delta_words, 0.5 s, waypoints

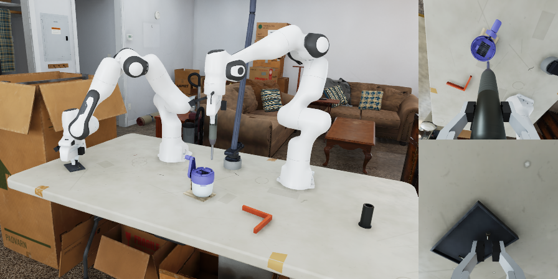R -694 639 1638, 1 100 0, 12 0 99, 10. L 30 313 1354, 0 100 0, 14 0 99, 33. Camera 662, 1 28 96, 100 -4 0

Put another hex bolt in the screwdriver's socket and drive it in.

R down 6 cw 1 open 1 L up 1 tipleft 1 close 13
